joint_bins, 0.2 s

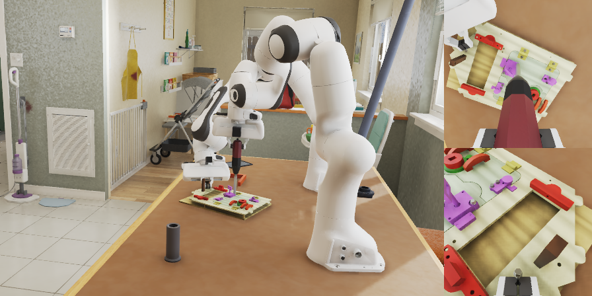R joints -11 40 27 121 53 45 37, 531 -107 38, -27 74 -61, 94 34 0, 2. L joints -18 15 69 128 -18 47 -27, 408 -50 231, 1 -2 -100, -100 0 -1, 34. Camera 208 1623 590, 15 -96 -22, -99 -16 4

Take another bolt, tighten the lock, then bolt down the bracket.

128 129 128 128 128 128 128 0 129 128 127 128 128 128 128 0
